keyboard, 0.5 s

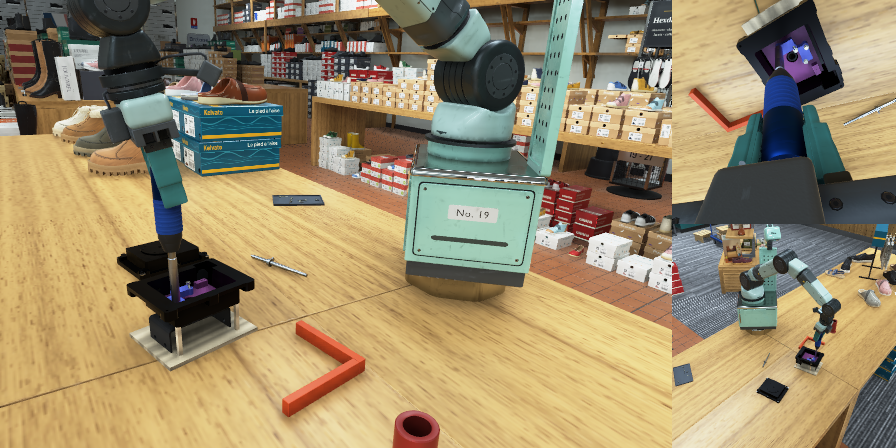R -207 162 582, 19 98 11, -49 0 87, 34. Camera 389, 1 32 95, 100 -4 0

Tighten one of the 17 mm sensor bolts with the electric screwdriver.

> f1 x10
